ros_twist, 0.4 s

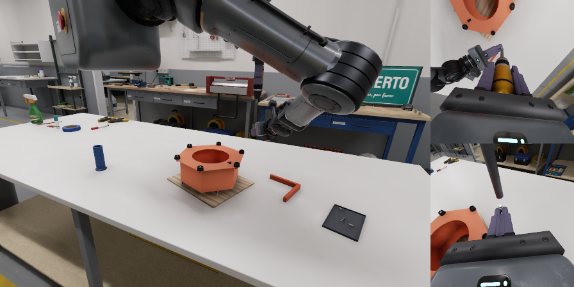R 522 -74 961, 34 85 -41, 93 -37 0, 3. L 529 -63 1166, 0 0 -100, 80 59 0, 35. Base. Camera -178 -644 1221, 61 72 -33, 77 -64 2

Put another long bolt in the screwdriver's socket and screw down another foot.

right_twist: {linear: {x: 0.000, y: 0.000, z: -0.001}, angular: {x: 0.00, y: 0.00, z: 0.00}}
right_gripper: {position: 0.000}
left_twist: {linear: {x: 0.004, y: 0.001, z: -0.026}, angular: {x: 0.00, y: 0.01, z: 0.04}}
left_gripper: {position: 0.000}
cmd_vel: {linear: {x: 0.000, y: 0.000}, angular: {z: 0.000}}
